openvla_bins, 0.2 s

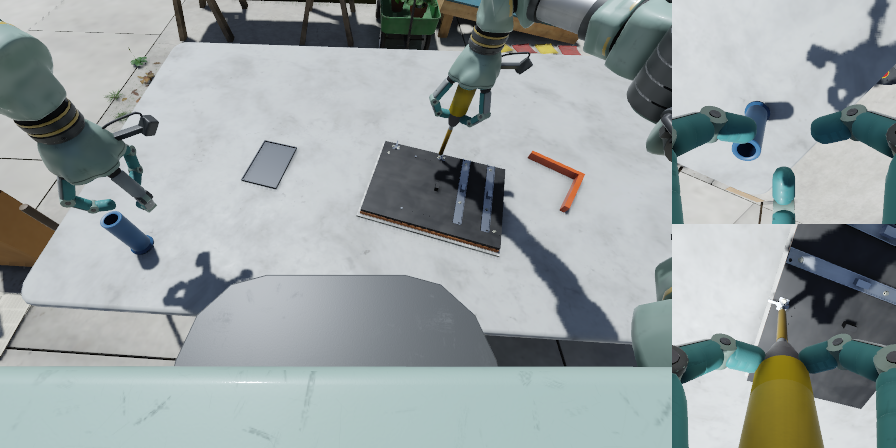R 264 -236 647, 0 53 85, -49 74 -46, 28, tips 0 -23 131, 18 10 131, -19 10 132. L -344 -42 494, 0 52 85, 88 40 -24, 44, tips 0 30 132, 26 -15 133, -26 -15 133. Base. Head 0 59. Camera 1341, 0 -52 -86

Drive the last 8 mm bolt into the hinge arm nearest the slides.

128 130 131 128 128 128 23 128 128 128 128 128 128 128 128 128 128 128 128 128 128 128 79 128 128 128 128 128 128 128 128 128 128 128 128 128 128
